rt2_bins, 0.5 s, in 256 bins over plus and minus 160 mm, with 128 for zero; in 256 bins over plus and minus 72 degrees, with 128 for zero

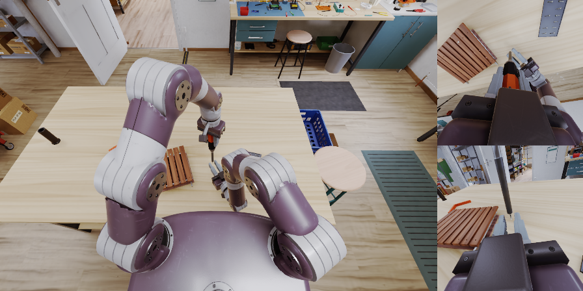R 438 38 880, 86 50 -12, 51 -86 0, 20. L 452 40 1065, -1 0 -100, -43 -90 0, 31. Base. Camera 14 2 1693, 55 1 -83, 2 -100 0

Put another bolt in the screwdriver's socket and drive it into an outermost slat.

0 118 115 128 129 131 126 201 129 130 130 128 128 129 255 128 128 128
